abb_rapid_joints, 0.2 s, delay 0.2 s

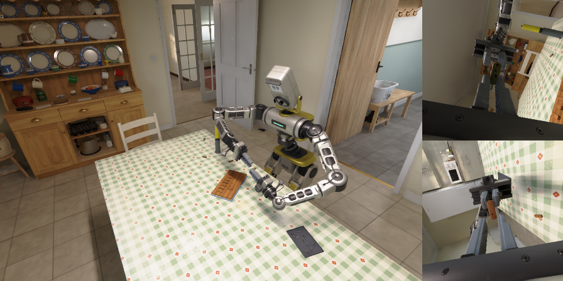R joints 92 32 -101 103 -32 21 26, 421 96 222, -1 94 -34, 1 -34 -94, 19. L joints 53 56 -76 85 11 70 151, 445 143 204, 1 -94 34, -1 -34 -94, 11. Torso joints 345. Base. Camera 1137 885 936, -46 -76 -47, -84 54 -5
T_ROB_R: MoveAbsJ [92.1,31.7,-101.0,103.2,-31.8,20.7,26.4], vmax, fine, tool0;
T_ROB_R: g_MoveTo 19.3;
T_ROB_L: MoveAbsJ [52.9,55.6,-75.8,85.1,10.7,70.0,150.9], vmax, fine, tool0;
T_ROB_L: g_MoveTo 10.8;
Set_torso [344.5];
Set_base [0.0,0.0,0.0];

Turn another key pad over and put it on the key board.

T_ROB_R: MoveAbsJ [92.4,28.3,-102.5,101.8,-32.0,17.8,28.0], vmax, fine, tool0;
T_ROB_L: MoveAbsJ [52.9,55.6,-75.8,85.2,10.7,70.0,150.9], vmax, fine, tool0;
T_ROB_L: g_MoveTo 0.0;
Set_base [-0.1,0.0,0.0];
